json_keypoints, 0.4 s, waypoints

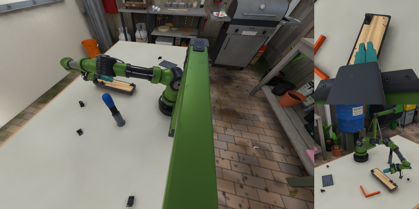R 418 -47 103, -74 -34 -58, -35 93 -10, 5. Camera -3 427 540, 14 -60 -78, -97 -23 0
{"arm": {"points": [506.5, -6.3, 172.7, 422.0, -58.3, 104.0, 413.5, -35.4, 101.6]}}

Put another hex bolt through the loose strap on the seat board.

{"arm": {"points": [502.3, -37.4, 210.3, 458.8, -70.1, 102.9, 456.3, -50.5, 99.8]}}
